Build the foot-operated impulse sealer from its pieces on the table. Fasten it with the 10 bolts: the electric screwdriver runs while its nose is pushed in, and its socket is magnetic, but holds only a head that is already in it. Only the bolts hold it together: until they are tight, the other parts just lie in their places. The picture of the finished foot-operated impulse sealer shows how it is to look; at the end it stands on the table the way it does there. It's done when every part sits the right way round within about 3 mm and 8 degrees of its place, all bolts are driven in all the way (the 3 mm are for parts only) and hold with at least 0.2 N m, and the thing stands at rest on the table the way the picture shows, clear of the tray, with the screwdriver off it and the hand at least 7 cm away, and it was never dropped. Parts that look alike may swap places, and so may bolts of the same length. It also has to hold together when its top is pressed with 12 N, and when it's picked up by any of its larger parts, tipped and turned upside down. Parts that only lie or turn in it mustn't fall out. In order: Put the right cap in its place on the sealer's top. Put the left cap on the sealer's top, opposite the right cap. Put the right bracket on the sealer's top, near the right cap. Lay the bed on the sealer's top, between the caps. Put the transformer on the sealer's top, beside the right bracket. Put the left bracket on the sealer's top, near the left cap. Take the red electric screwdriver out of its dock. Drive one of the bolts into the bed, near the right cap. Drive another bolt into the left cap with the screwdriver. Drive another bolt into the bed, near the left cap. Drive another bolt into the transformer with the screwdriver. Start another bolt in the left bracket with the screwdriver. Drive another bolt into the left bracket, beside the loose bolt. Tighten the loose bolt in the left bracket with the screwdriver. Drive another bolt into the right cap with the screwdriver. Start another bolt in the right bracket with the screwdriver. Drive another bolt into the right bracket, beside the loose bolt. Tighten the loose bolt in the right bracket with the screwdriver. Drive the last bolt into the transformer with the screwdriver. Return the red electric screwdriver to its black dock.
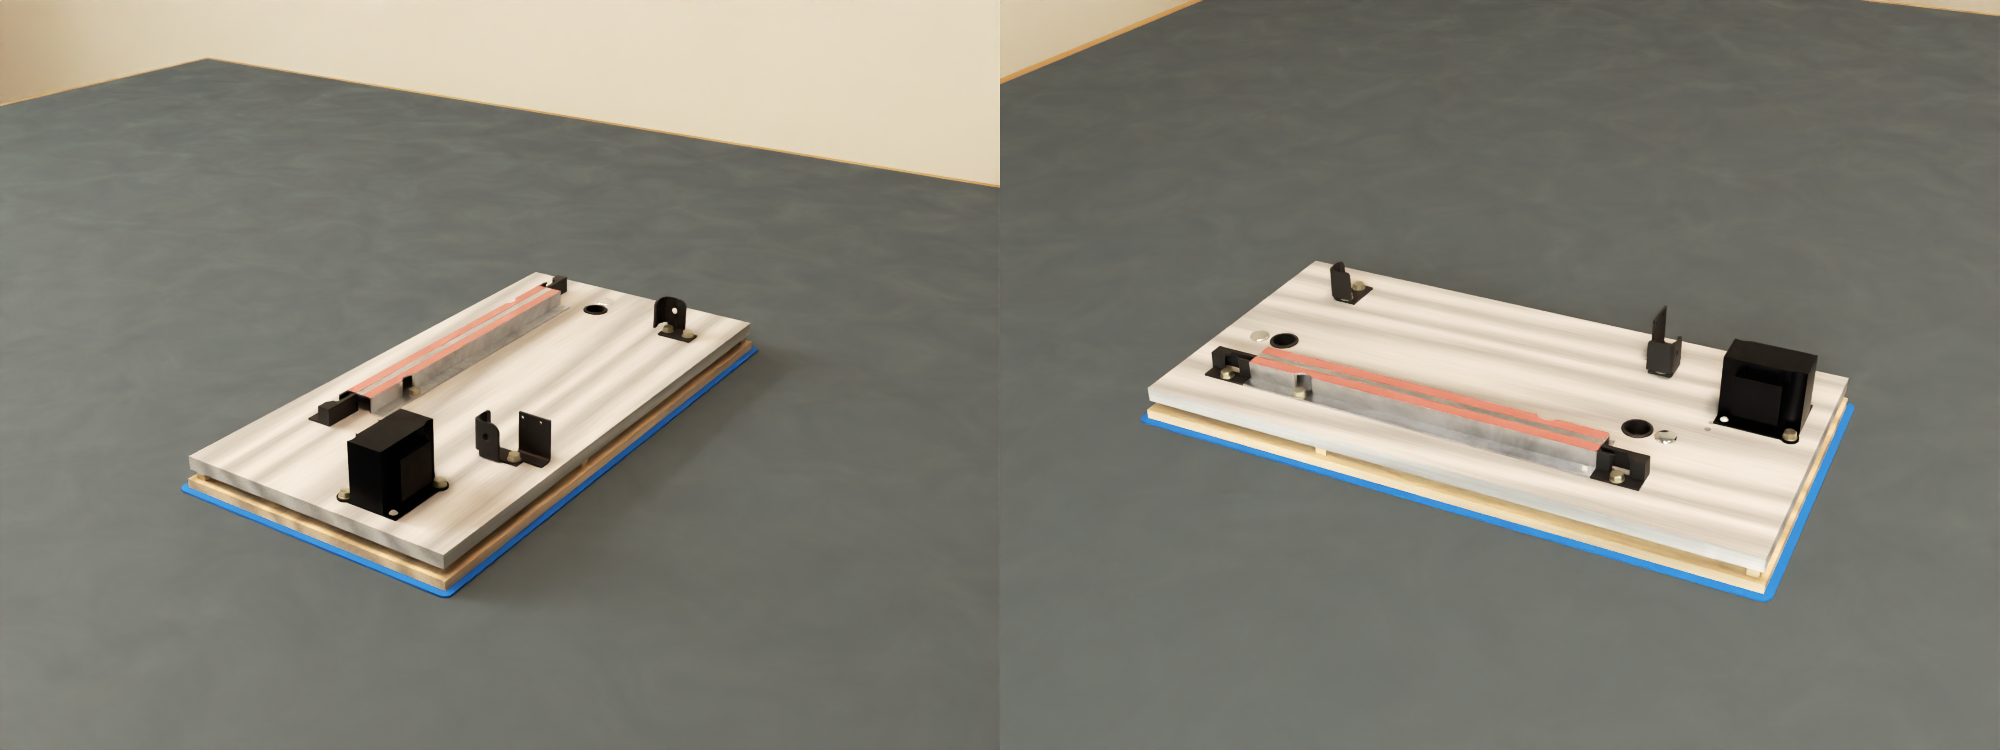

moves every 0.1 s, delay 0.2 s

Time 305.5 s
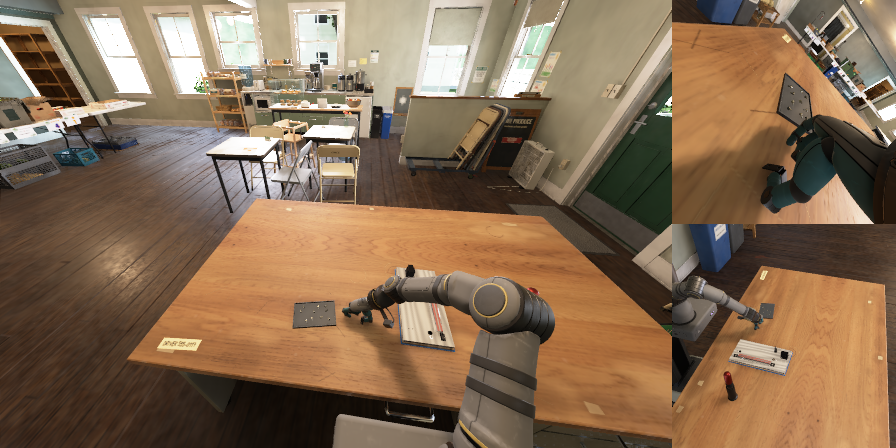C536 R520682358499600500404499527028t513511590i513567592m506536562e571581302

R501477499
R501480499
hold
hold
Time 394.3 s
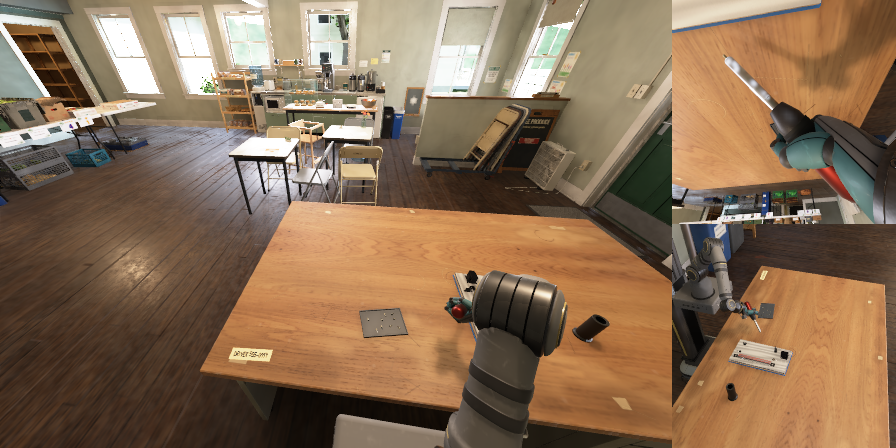C536 R589643357453508588462588471000t530555585i516529562m504528560e563566295

R553488522499537517500
R553489522499536518500
R553489522500536519500
R553490522501535520500
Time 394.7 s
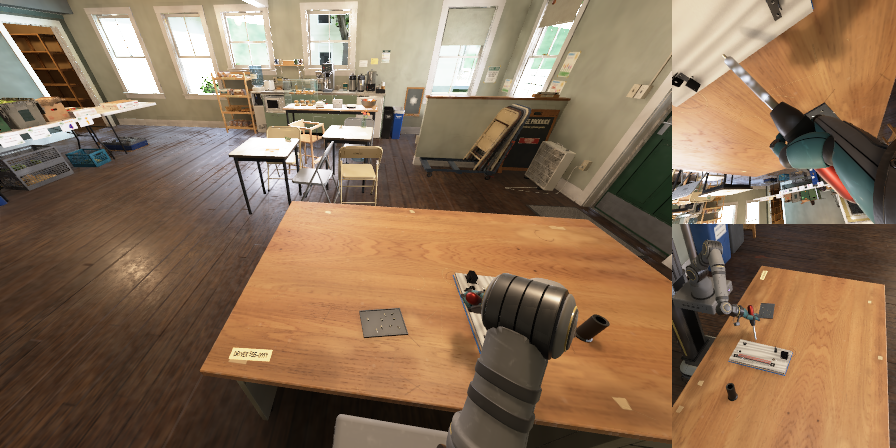C536 R605640364488505599440579489000t530555586i516529562m504528560e567568295

R552491522502535521500m501511486e510511506
R551492523503534522500
R551493523504533523500
R552493524505533524500
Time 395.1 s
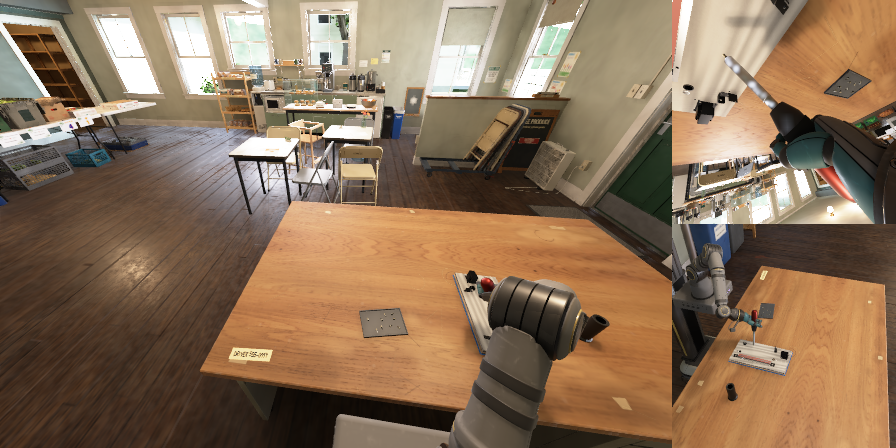C536 R622637371522505597425565514000t530555586i516529561m505528560e571571297

R552493524506532524500
R552493525507531525500
R550494524508530524500
R547496523509528523500
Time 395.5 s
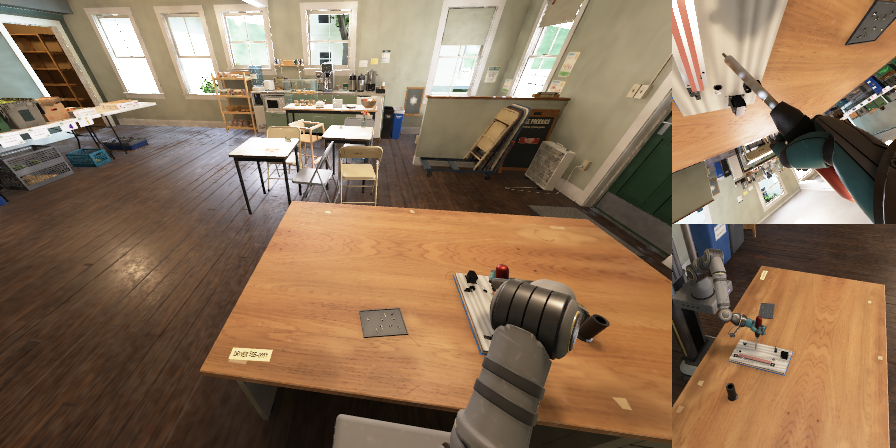C536 R639635377551508586421544543000t530555586i516529561m505528560e575576298

R540503519509523520500i500507480m500510485
R532511515507519516500
R521517510505512511500
R512519506503507507500i501507480m499510485
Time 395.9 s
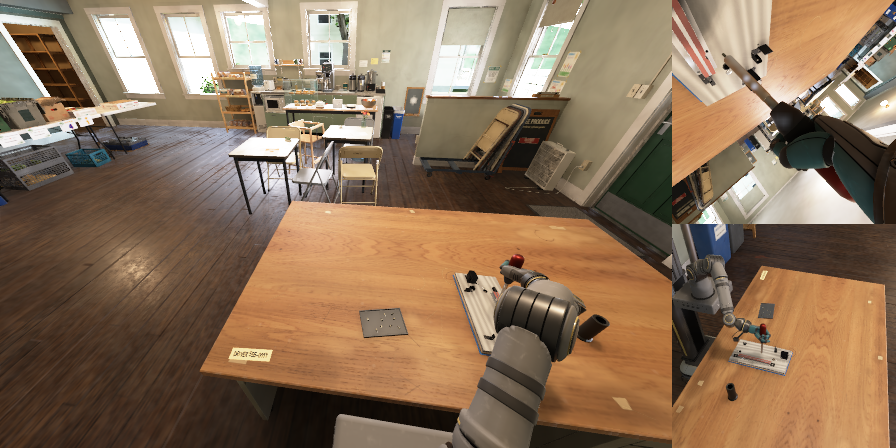C536 R653636383569515571427522565000t530555586i516529561m505528560e580582300

R505516503e504513506
R501512501
hold
R499503500
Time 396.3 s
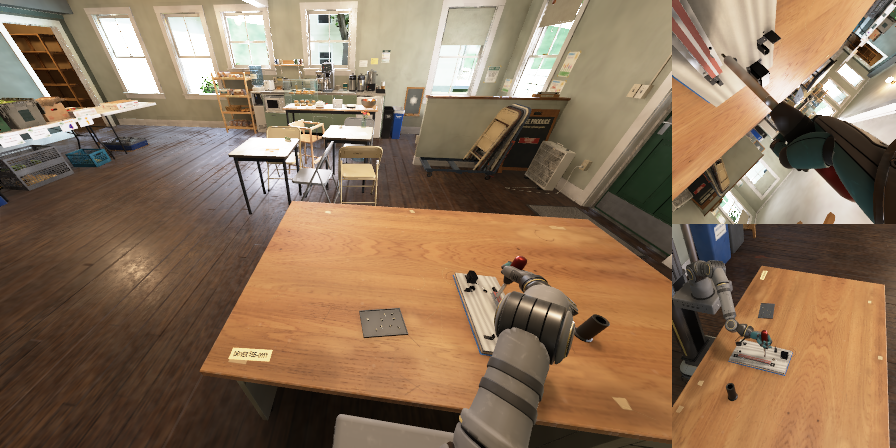C536 R656641384572517567430516570000t530555586i516529561m504528560e582586302

hold
hold
hold
hold
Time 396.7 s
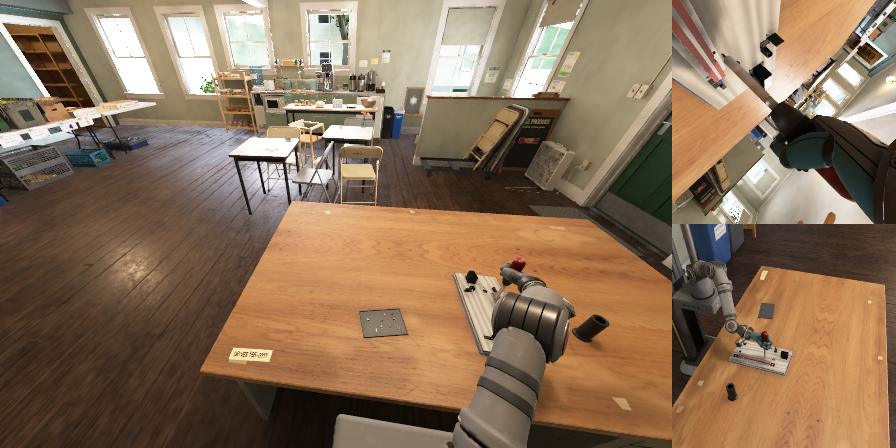C536 R656642384572517567431516570000t530555586i516529561m504528560e582587302

Rm500510485
Ri502507480
hold
Rm501510485
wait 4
